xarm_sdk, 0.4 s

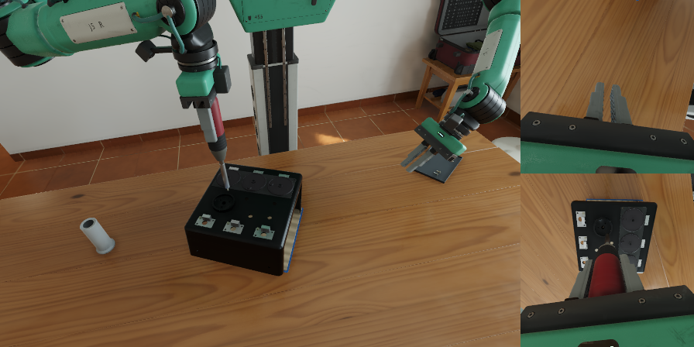R 497 -230 333, 0 0 -100, -97 26 0, 36. L 451 254 94, 0 -64 -77, -94 -27 22, 11. Camera 963 -194 624, -74 7 -67, 16 98 -8
right.set_servo_cartesian([497.2, -229.8, 332.7, -179.8, 0.1, -105.1])
right.set_gripper_position(279)
left.set_servo_cartesian([451.2, 254.3, 94.1, 163.7, -36.9, -63.9])
left.set_gripper_position(82)

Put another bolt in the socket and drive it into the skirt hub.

right.set_servo_cartesian([492.6, -251.2, 318.4, -179.8, -0.1, -105.1])
right.set_gripper_position(3)
left.set_servo_cartesian([415.1, 355.4, 72.7, 169.3, -19.0, -59.4])
